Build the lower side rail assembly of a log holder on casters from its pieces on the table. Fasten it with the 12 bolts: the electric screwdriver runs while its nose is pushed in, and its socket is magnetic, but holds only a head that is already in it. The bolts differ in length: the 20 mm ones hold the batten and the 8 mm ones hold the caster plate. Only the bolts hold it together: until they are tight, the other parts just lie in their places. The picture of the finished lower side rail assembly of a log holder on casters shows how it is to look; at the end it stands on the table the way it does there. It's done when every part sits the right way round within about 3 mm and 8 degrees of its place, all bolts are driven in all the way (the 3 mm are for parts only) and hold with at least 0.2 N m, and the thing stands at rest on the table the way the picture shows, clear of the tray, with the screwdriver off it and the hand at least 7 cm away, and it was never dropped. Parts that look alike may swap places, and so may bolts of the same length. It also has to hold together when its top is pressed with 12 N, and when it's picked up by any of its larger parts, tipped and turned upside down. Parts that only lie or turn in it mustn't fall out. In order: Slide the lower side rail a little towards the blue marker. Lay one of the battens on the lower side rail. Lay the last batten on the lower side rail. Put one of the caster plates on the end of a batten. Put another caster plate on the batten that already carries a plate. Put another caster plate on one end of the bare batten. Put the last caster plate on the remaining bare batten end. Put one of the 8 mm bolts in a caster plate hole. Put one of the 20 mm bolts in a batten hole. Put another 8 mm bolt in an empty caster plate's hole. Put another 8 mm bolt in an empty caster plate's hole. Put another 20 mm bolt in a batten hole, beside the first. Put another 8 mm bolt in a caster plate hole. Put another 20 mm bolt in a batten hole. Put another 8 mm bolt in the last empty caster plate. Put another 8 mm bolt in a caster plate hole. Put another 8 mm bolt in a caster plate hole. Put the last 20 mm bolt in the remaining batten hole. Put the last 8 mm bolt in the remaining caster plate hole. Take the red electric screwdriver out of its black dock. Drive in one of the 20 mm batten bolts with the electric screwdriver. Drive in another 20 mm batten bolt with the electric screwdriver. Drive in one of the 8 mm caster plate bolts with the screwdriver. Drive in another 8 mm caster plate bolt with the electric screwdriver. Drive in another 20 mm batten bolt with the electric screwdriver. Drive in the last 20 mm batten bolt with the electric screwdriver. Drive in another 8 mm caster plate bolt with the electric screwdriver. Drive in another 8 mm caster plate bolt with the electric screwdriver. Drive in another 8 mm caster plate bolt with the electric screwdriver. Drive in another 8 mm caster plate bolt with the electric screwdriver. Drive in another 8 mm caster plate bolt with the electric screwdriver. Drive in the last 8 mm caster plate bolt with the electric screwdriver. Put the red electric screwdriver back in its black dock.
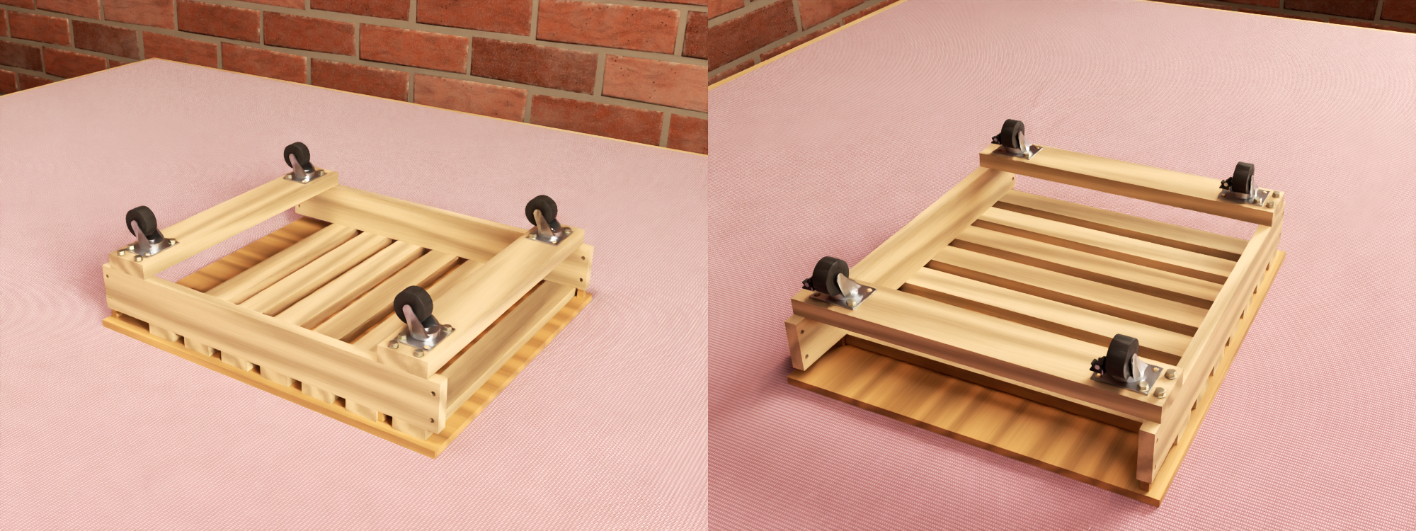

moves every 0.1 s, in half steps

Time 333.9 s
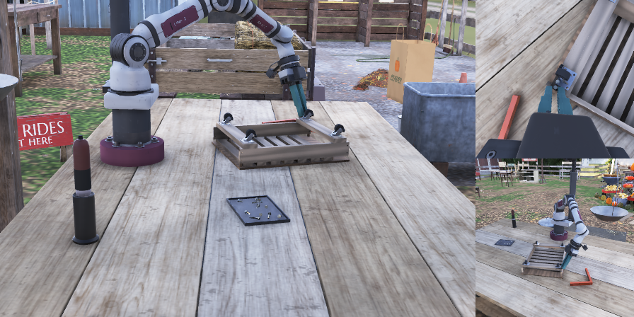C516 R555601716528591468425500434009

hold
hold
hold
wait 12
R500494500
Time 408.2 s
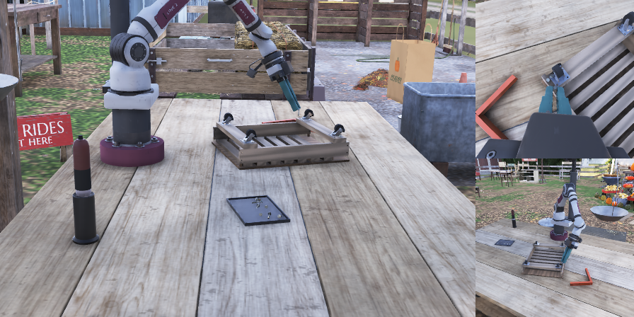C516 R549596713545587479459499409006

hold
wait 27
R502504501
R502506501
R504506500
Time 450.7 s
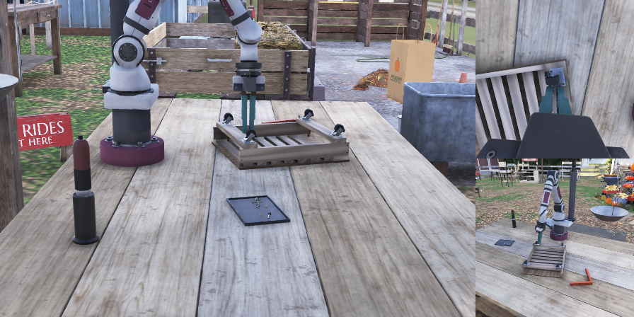C516 R511598646501598482400499493006

R500504500
R503508499
R503508499
R503506499
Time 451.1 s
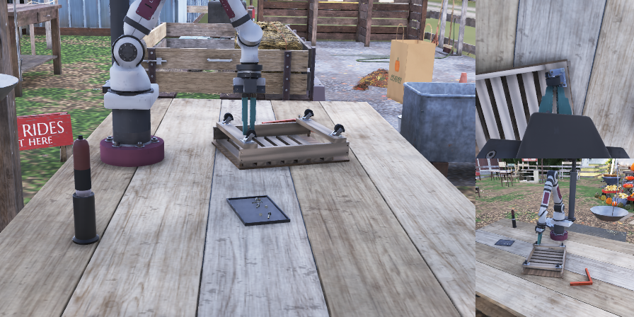C516 R511599646501598482400499493006

hold
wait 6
R501500498
R501502498
R501506498
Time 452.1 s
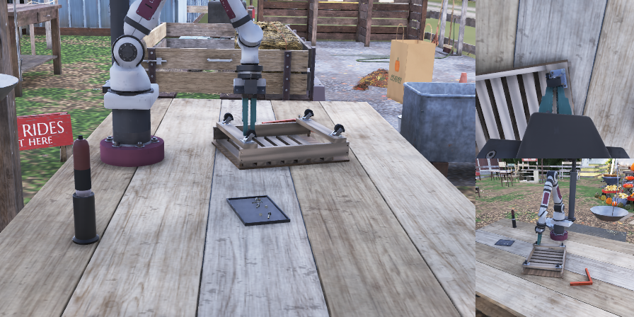C516 R511599646501598482400499493006

R501508498
hold
R500502500
hold
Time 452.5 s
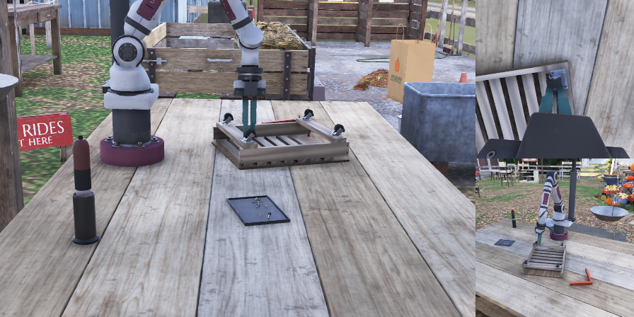C516 R511601646501598482400499493006

hold
hold
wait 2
R500502500
hold
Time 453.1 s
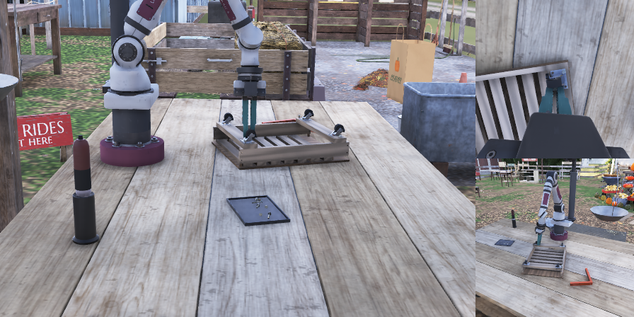C516 R511601646501598482400499493006

hold
hold
hold
hold
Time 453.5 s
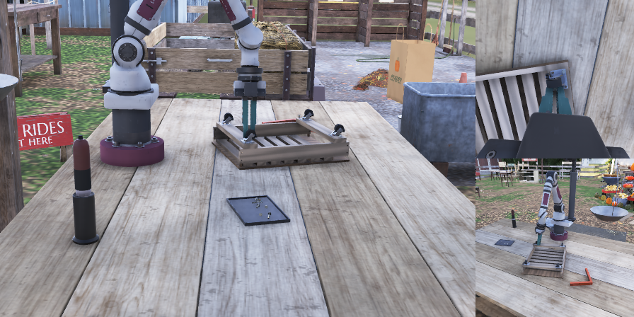C516 R511601646501598482400499493006

R500500500500500500503
hold
hold
hold
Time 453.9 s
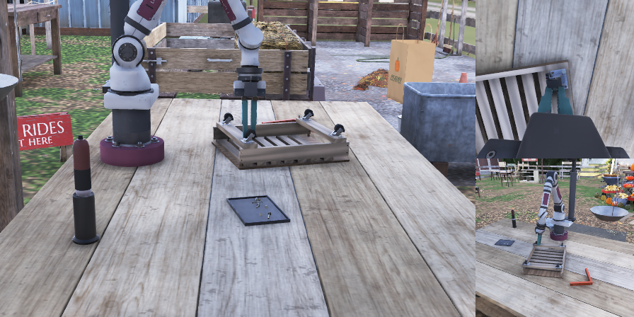C516 R511601646501598482400499493008

hold
hold
hold
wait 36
R502488501
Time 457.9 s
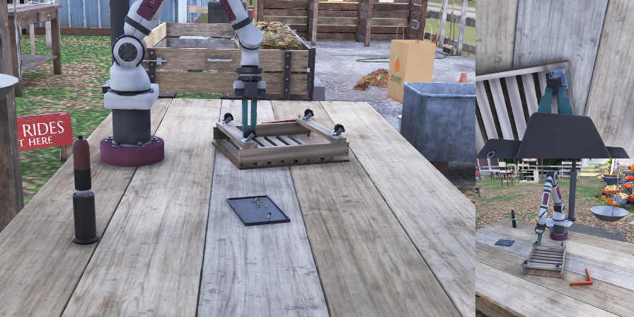C516 R511601646501598482400499493008

R502476501
R504460497
R505450489
R518458469503498504500
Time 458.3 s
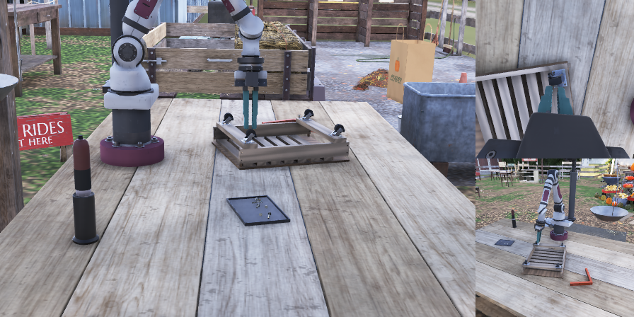C516 R512594645501598483400500493008

R531476446504496506520
R537498425504496506500
R538514409505496504500
R531522401505496504500
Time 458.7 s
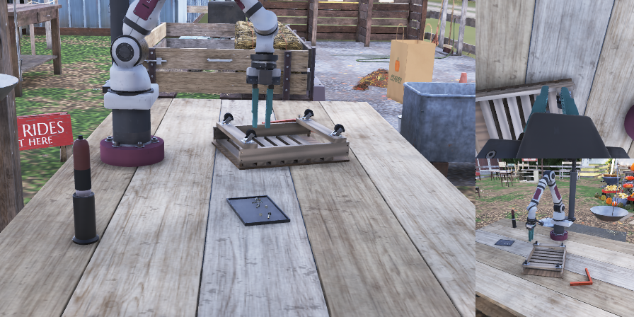C516 R519591631497599487401496490028

R522524397505494503500
R515524396506494501500
R510524398504494500500
R505524400503494499500
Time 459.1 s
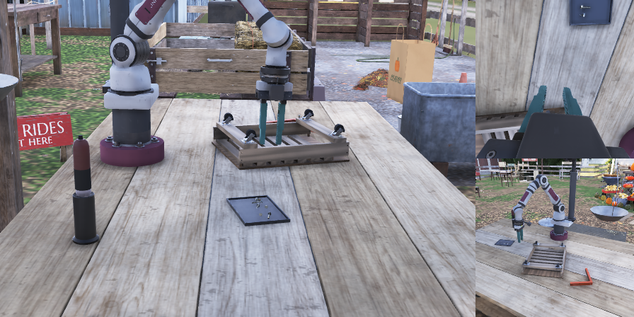C516 R523596609496600493401495486028

R498526399503494499500
R491524400503494499500
R486522402504494497500
R479524403504494497500
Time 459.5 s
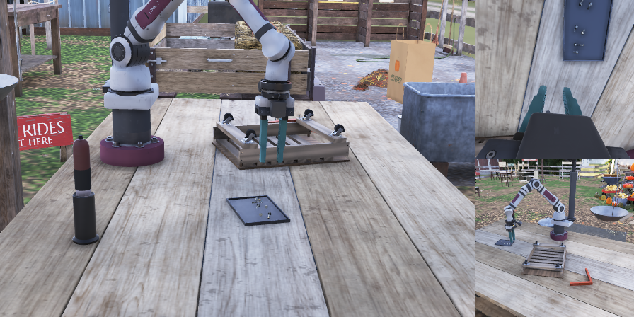C516 R523601589497600497402497481028

R473528406504494497500
R468532415502496496500
R468536429499496497500
R477536455
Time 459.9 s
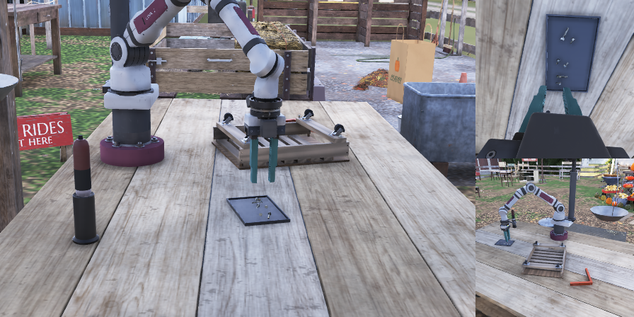C516 R517607571499600500403499478028

R491532482498498499500
R498520495
hold
R500502500
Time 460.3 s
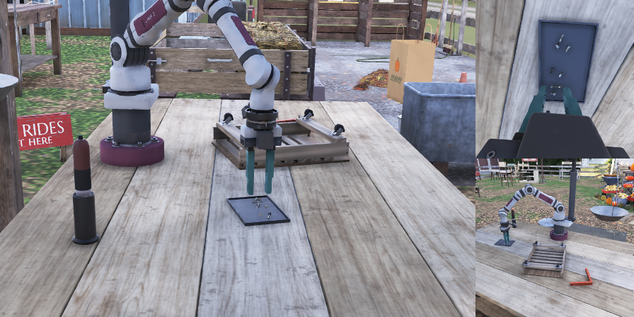C516 R516612568500600500403500477028

hold
hold
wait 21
R500502500
R497508501
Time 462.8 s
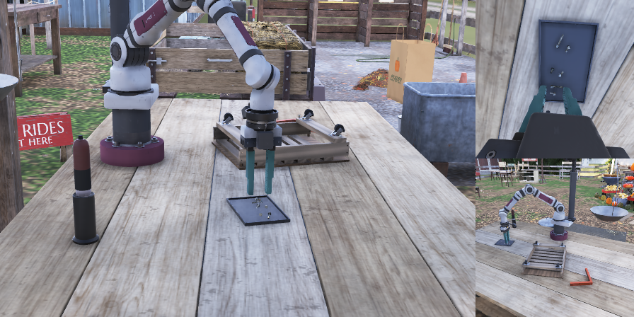C516 R516612569500600500403500477028

R496516500
R496518500
R498518499
R500516500
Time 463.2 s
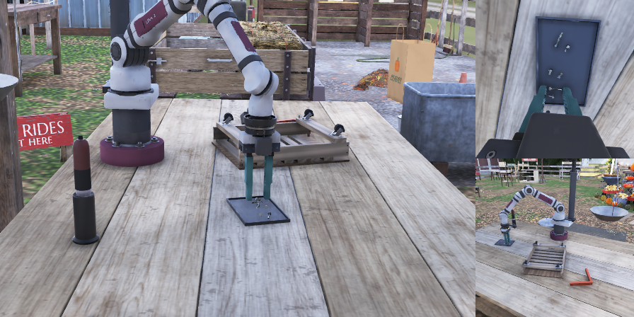C516 R515615569500600500403500477028

R500514500
hold
hold
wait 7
R498500499
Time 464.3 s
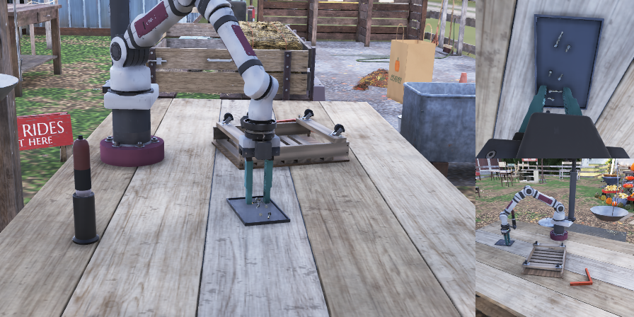C516 R515617569500600500403500477028

hold
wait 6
R500498500500500500491
hold
R500500500
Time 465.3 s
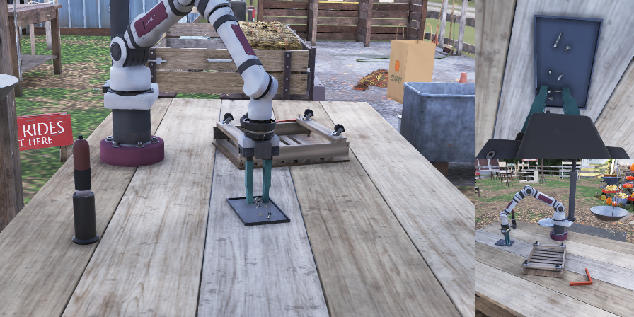C516 R515617568500600500403500477025

R500502500500500500493
hold
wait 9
R500498500
R503488504500498500500
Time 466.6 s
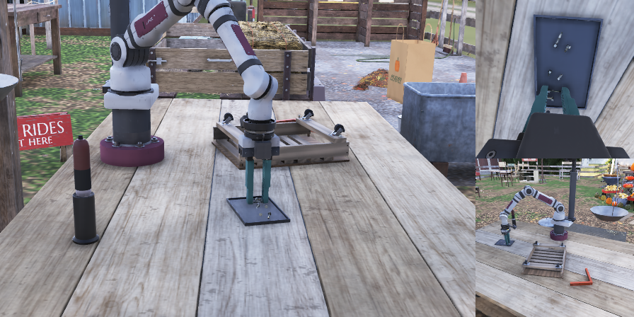C516 R515617568500600500403500477023

R505478512500494500500
R515478538500484500500
R524484565500472500500
R527492587502464501500
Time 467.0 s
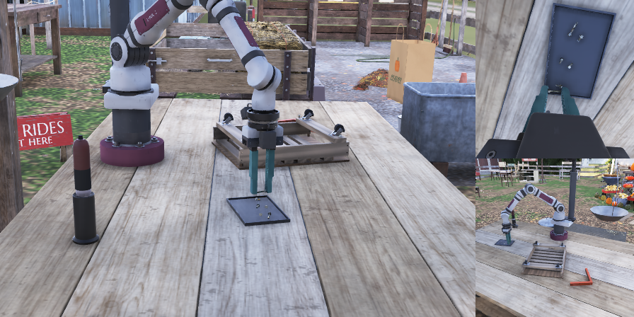C516 R517613576500600499406499465023

R525498599502458501500
R518502605502456501500
R511504601502458501500
R505508585503466499500
